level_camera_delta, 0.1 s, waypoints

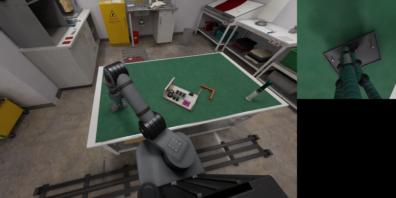R -255 753 489, 0 100 0, -64 0 -77, 14. Base. Camera 772, 0 80 60, 100 0 0

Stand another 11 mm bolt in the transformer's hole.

R500505500500500500500 B500499500
